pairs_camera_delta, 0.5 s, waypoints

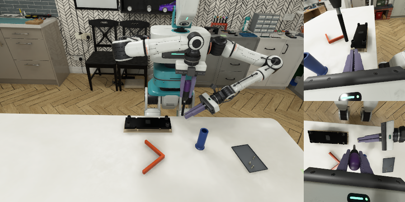R 165 -32 875, -4 81 58, 100 6 -3, 31. L 190 82 993, -87 50 3, -29 -56 78, 3. Base. Camera 718, 4 -81 -58

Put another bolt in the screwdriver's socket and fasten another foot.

R: position x=+3 y=-4 z=+5 rotation rx=+0.0 ry=+0.1 rz=+0.0 grip=-10 | L: position x=+0 y=-1 z=+0 grip=-3 | base forward=+0 left=+0 turn_left=+0.0
